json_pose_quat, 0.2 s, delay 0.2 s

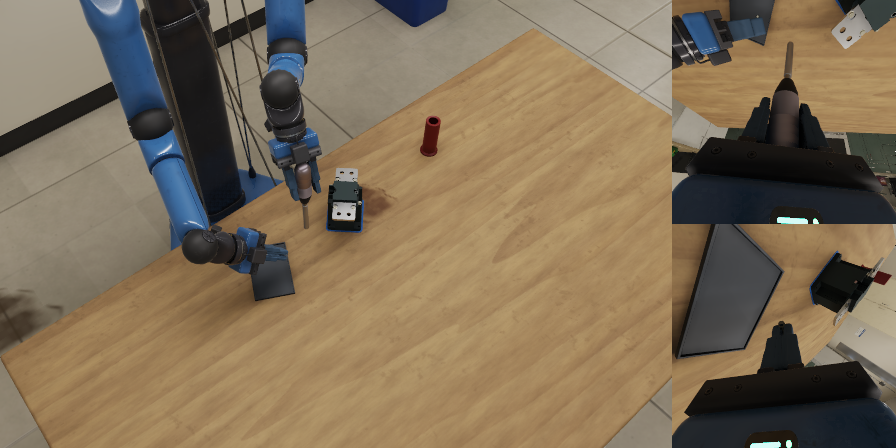R 506 -151 71, 17 74 -65, -38 66 65, 3. L 525 -79 271, 45 -12 -88, 27 96 1, 39. Base. Camera 1242 -577 1359, -45 37 -81, 64 77 -1
{"right": {"position": [0.506, -0.151, 0.071], "rotation": [0.159, -0.143, 0.896, 0.388], "gripper": 0.003}, "left": {"position": [0.525, -0.079, 0.271], "rotation": [0.240, 0.131, 0.961, -0.030], "gripper": 0.039}, "base": [0.000, 0.000, 0.000]}

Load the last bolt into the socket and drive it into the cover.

{"right": {"position": [0.508, -0.140, 0.075], "rotation": [0.076, 0.094, 0.866, 0.486], "gripper": 0.000}, "left": {"position": [0.525, -0.079, 0.272], "rotation": [0.241, 0.131, 0.961, -0.030], "gripper": 0.001}}
